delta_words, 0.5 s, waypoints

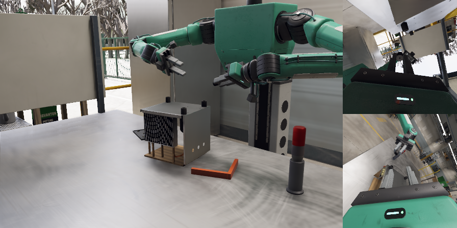R 37 118 1254, 64 27 -72, -22 -83 -51, 38. L 175 160 1134, -63 31 71, -75 -47 -46, 18. Camera 438, -1 24 97, 100 3 0

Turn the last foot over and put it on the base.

R right 38 up 14 near 34 tipnear 10 tipright 9 L left 38 up 55 away 21 tipaway 12 tipleft 11 close 18
